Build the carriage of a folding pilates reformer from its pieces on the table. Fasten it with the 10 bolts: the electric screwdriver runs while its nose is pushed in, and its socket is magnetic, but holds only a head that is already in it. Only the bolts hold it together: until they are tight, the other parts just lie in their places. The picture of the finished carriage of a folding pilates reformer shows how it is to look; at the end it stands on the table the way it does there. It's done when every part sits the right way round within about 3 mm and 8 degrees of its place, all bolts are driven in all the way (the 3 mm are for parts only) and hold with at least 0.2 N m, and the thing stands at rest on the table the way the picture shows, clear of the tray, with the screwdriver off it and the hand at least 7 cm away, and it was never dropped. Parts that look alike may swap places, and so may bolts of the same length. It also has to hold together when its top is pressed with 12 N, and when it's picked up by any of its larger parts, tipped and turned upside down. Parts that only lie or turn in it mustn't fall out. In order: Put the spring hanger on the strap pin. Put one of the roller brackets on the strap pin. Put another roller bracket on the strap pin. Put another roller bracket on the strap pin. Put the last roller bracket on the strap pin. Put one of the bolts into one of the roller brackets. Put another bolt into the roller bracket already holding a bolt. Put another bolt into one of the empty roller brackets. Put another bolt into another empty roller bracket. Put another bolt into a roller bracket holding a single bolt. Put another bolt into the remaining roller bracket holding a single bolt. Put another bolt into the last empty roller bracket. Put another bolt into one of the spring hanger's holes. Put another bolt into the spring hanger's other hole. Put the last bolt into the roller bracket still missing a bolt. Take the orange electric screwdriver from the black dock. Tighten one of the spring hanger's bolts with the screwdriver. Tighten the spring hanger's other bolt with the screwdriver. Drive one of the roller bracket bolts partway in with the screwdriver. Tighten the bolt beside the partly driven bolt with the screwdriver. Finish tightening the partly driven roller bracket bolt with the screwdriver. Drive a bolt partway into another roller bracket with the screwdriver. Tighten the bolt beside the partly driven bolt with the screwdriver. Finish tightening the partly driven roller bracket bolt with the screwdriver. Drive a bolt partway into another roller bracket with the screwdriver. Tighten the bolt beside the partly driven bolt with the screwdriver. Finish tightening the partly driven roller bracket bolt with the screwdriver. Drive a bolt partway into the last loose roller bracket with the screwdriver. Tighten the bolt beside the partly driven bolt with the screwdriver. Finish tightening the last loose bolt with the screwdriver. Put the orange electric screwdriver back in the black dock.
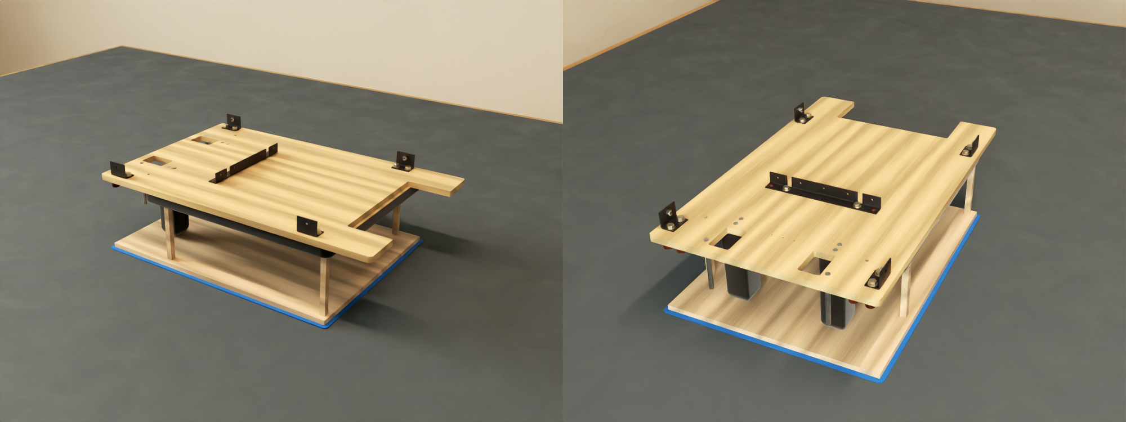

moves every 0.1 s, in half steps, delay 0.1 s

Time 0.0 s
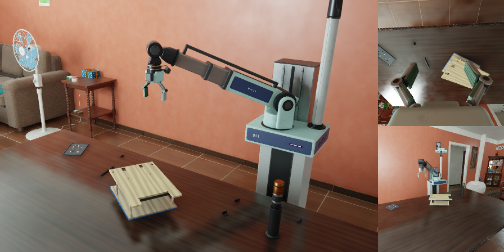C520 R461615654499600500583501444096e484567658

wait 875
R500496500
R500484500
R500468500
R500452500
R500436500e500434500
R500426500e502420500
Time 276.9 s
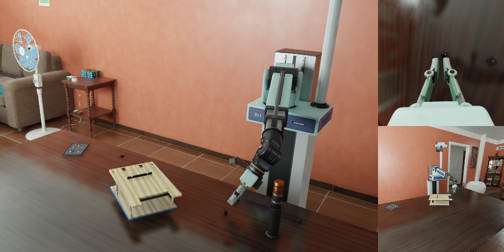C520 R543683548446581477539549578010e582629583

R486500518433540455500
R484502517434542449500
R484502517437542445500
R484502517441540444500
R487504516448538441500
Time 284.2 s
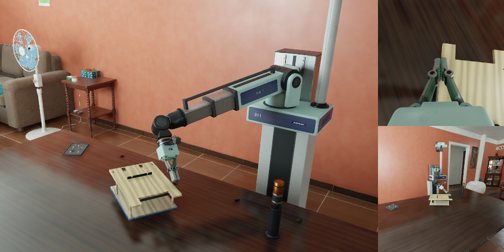C520 R487668563531571437414492449000e491623612

R489504502507514483500
hold
hold
hold
hold
hold
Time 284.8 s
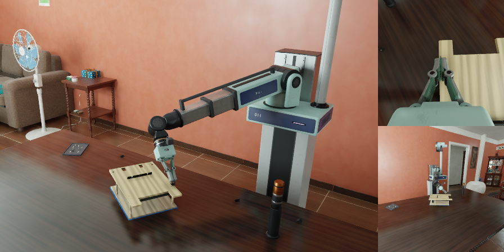C520 R485669563532571437411500455000e489624612

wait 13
R500504502
R500508502
R500512502
R500512500502502500500
R500510500
R502508500
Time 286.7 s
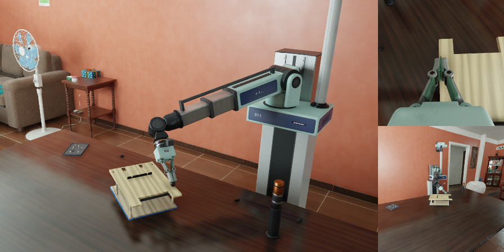C520 R485671564532571438411500455000e489625612

R502508500500500500500
R500508500
R500508500
R500508500
hold
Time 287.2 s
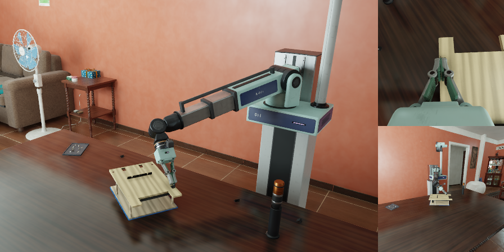C520 R485672564532571438411500455000e489626612

R500500500
hold
hold
hold
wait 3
R498500498502500498500
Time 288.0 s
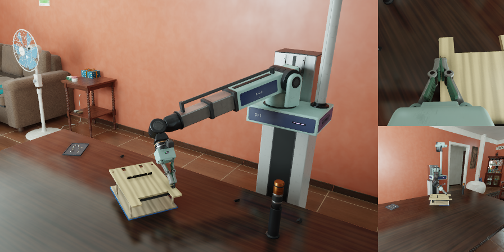C520 R485672564532571438411500455000e489626612

hold
hold
hold
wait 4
R500502500500500500514
R500500500500500500504
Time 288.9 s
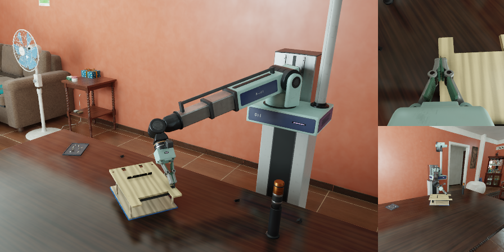C520 R485672563532572438411501455000e489626611

hold
R500500500
R500500500
R498500502
R497496504
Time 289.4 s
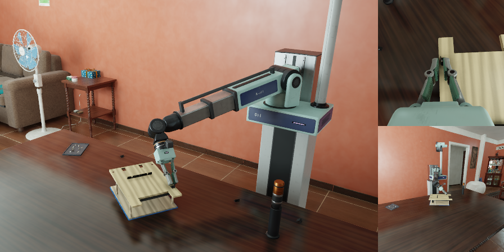C520 R485672563532572438411501455010e489626611

R494490509
R493484515
R490476520
R490474522
R490478520
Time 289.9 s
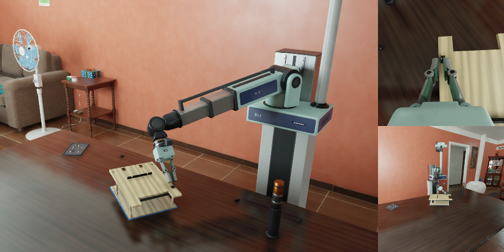C520 R484670565532572438411501455010e488624613

R493484515
hold
hold
hold
hold
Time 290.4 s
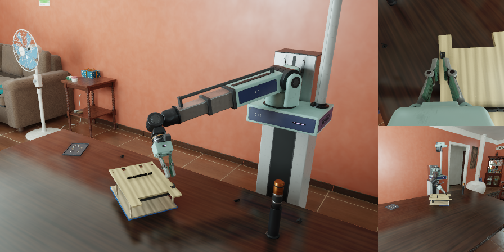C520 R483667568532572438411501455010e487621615

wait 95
R500498500500496502500
R502496500499492506500
R506494499496482511500
R515494499492470519500
R521494498491454527500
R529496497487440536500
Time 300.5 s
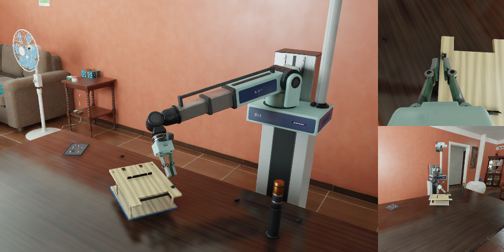C520 R484666568534573440416494445010e487620615

R535498498484428542500
R541500498480422543500
R543502498478420543500
R545502496476420540500
R545504498476420538500
